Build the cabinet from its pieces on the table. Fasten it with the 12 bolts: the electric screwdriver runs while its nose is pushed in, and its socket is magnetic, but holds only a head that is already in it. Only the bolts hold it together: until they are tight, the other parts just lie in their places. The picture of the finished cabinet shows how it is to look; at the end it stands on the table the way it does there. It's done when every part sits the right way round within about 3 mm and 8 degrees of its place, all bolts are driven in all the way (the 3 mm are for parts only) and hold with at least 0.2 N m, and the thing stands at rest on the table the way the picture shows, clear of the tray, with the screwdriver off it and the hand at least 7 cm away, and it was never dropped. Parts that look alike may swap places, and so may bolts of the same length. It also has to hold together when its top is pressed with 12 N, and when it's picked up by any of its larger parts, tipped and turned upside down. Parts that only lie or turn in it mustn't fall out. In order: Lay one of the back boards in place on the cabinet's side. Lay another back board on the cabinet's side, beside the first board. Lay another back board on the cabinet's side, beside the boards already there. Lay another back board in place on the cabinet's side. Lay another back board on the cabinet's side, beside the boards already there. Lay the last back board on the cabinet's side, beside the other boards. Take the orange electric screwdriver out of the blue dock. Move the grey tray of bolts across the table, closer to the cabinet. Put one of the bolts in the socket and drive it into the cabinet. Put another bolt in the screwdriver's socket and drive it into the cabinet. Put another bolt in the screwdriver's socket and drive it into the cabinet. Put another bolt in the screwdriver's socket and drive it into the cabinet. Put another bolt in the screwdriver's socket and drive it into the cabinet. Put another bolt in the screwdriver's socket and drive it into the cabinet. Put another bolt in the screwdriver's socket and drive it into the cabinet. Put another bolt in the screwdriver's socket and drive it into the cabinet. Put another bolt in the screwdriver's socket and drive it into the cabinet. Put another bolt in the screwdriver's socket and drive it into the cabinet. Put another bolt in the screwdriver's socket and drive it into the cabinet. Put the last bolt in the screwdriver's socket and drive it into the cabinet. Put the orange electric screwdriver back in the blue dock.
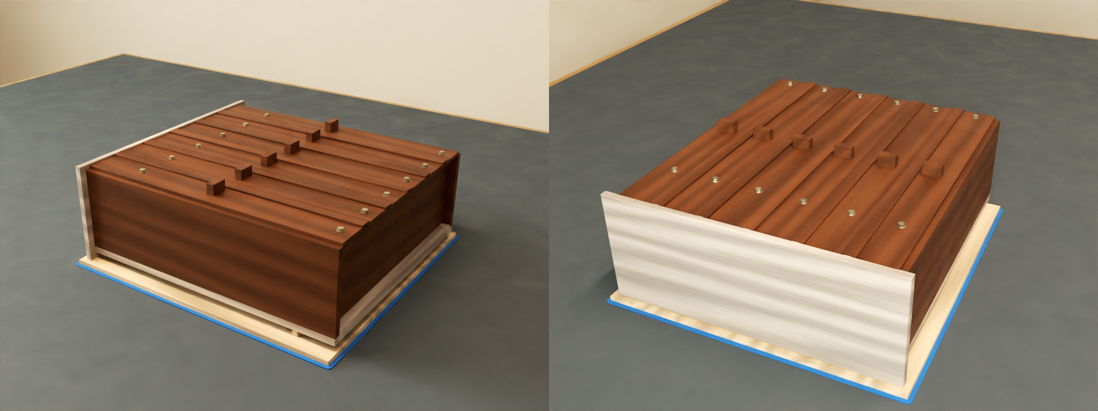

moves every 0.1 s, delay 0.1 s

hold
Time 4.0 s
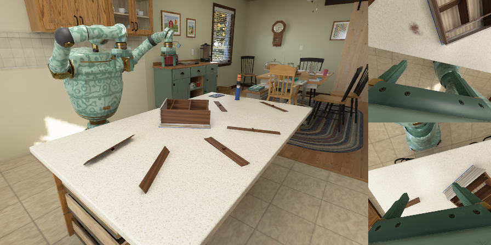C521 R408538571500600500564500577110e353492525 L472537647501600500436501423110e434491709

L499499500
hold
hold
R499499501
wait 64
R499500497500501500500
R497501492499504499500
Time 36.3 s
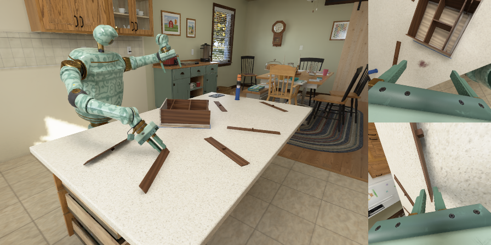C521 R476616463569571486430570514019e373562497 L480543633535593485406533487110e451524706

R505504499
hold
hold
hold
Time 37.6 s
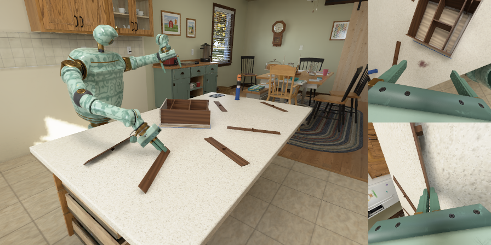C521 R478617462569571486430570514004e375563499 L480543633535593485406533487110e451524706

hold
hold
R500499501500500500508
hold
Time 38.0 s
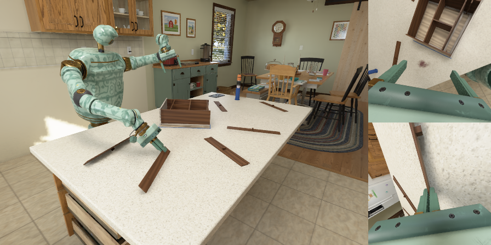C521 R477617462569571486430570514003e375563499 L480543633535593485406533487110e451524706

hold
hold
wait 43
R499499500500500499490 L498500499
R499498500 L495502494498501501500
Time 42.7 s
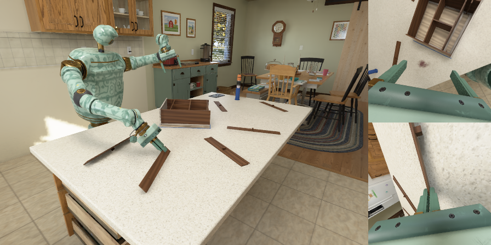C521 R478617462569571486431570515003e375563499 L480543632535593485406533487110e451524705

R500495500 L490506486496502502500
R500490500 L483511476494503504500
R499485500 L476515468492503506500
R499479500 L472518463490504507500
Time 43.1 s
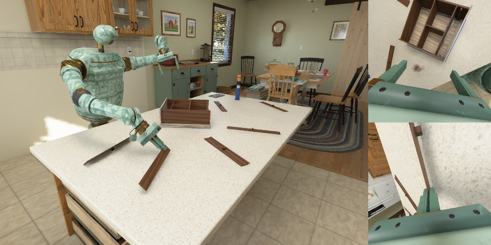C521 R478613462569571486431571515003e374561497 L473548623529593476404527488110e454526702

R500472502502501501500 L469519459489505508482
R500465507506502503500 L469519458489505508500
R499460513511503504500 L469519457488505507460
R497455521516505506500 L467519457488505507468e508528477
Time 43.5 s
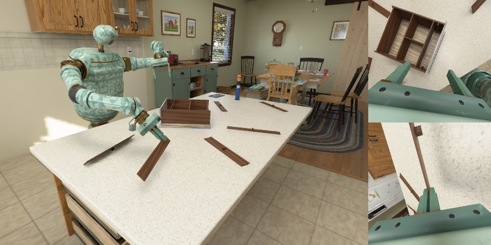C521 R478599465566574490429567523003e373554494 L460556605516590460401514492068e457534694

R496453526520507507500 L468519460488505507466
R496452529522508509500 L470517461489505507500
R497454530522507510500 L475514467491504506490
R498457531521508510500 L482510477493503504500
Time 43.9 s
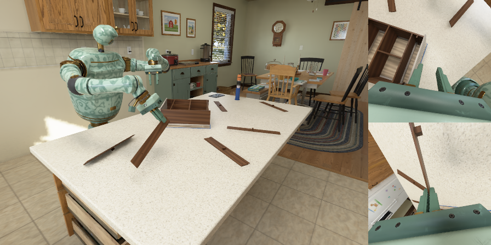C521 R476580476557582507427547549003e376542494 L447564589504584447400503497024e459545684

R498464536521508511500 L489506487495502502500
R497475541520508511500 L495502495
R497485548520508512500 L498500499499500501500
R498494554519508513500 L500499500
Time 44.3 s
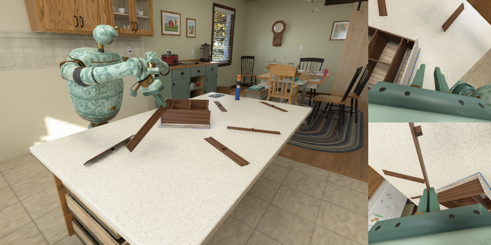C521 R476568493546585526429518569003e382535498 L444565585501582443400501499024e459548682

R499498557519508514500
R498499559519509515500
R497499558518508515500
R497499557517508515500
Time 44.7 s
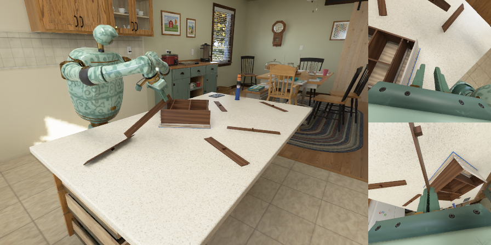C521 R475568518533584544439483578003e387536502 L444565585501582443400500499024e459548682

R497499557517508516500
R497498557517508517500
R497498556516508517500
R497501555515507518500
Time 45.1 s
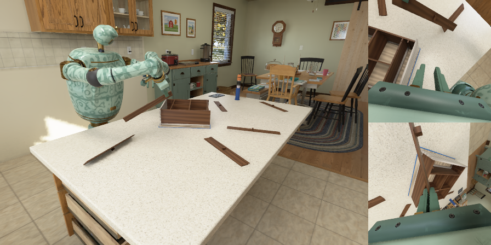C521 R475567542519577561457451576003e393539509 L444565585501582443400500499024e459548682

R496505554515507518500 L499500500
R497511551514507518500
R497517547513506518500
R498520543512505518500
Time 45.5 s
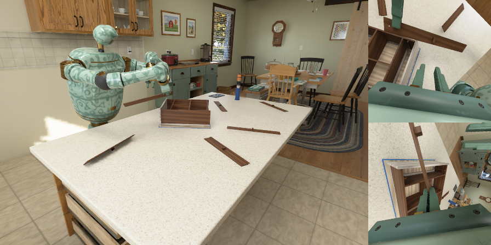C521 R474572564506566575482427566003e399546518 L444565585501582443400500499024e459548682

R499518537510504516500
R499513526507503511500
R499508515504502506500
R499503506
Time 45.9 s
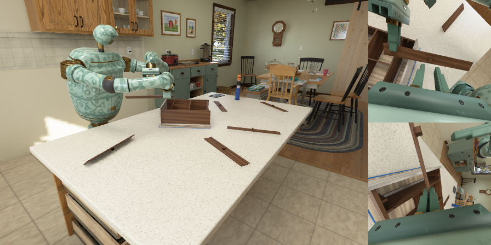C521 R474579576499557582499418557003e402551526 L444565585501582443400500499024e459548682

hold
R499499500500500500500
hold
hold
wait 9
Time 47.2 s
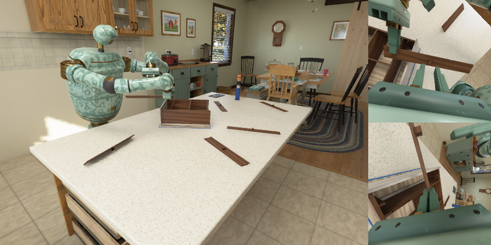C521 R474579577499557582499418557003e402551526 L444565585501582443400500499024e459548682

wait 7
L499501499
L499505497
L499511494
L499517490500499500500
L499518488
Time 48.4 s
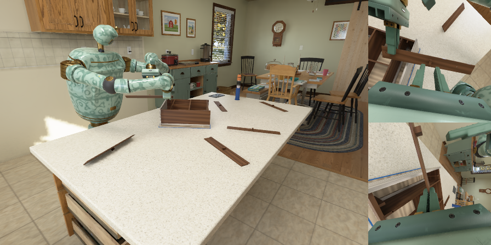C521 R474579577499557582499418557003e402551526 L444569583501582443400500498024e459551680

L498516488
L499513490
L499511492
L499509495
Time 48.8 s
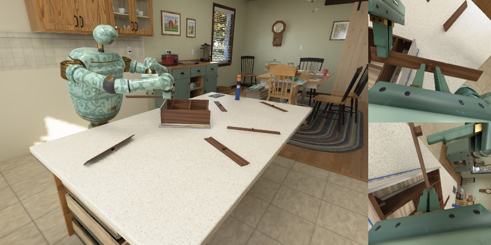C521 R474579577499557582499418557003e402551526 L444576578501582443400500498024e458556676

L500506497
hold
hold
L499500500500500500476
